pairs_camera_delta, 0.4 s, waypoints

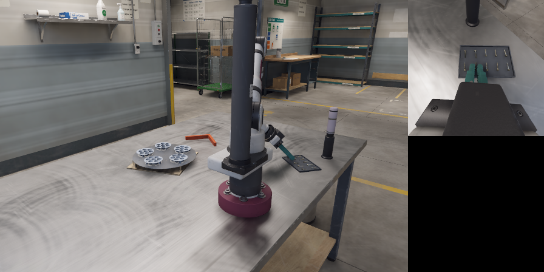R 369 87 1223, 71 63 32, 13 33 -94, 6. Camera 510, -1 -94 -33

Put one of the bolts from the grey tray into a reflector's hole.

position x=-66 y=-74 z=+6 rotation rx=+7.7 ry=-7.9 rz=+7.7 grip=-3
